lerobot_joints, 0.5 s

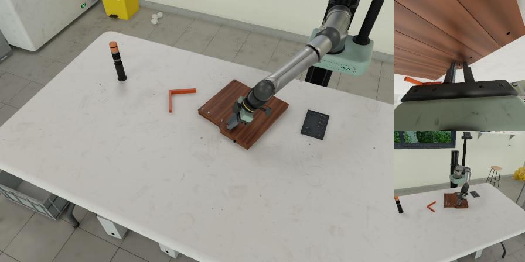R joints -2 70 -45 47 21 49 43, 782 -276 806, 25 -48 -84, 89 46 0, 18. Torso joints 402. Base. Camera 1635 2 1849, -56 -29 -77, -42 91 -3
{"j1.pos": -2.4, "j2.pos": 69.9, "j3.pos": -45.4, "j4.pos": 47.1, "j5.pos": 21.1, "j6.pos": 49.4, "j7.pos": 43.3, "grip.pos": 16, "t1.pos": 401.8, "forward.pos": 0.0, "left.pos": 0.0, "turn_left.pos": 0.0}

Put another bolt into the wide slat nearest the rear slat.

{"j1.pos": -2.4, "j2.pos": 69.9, "j3.pos": -45.4, "j4.pos": 47.1, "j5.pos": 21.1, "j6.pos": 49.4, "j7.pos": 43.3, "grip.pos": 11, "t1.pos": 401.8, "forward.pos": 0.0, "left.pos": 0.0, "turn_left.pos": 0.0}
